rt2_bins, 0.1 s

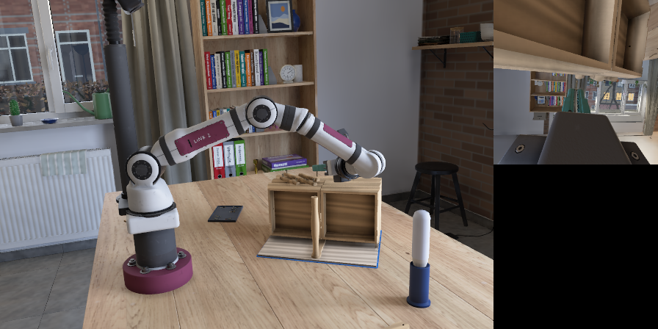R 479 85 208, -11 96 -24, -99 -10 2, 6. Camera -18 -1036 523, 24 94 -23, 96 -26 -6

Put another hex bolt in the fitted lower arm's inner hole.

0 128 127 127 128 128 128 255
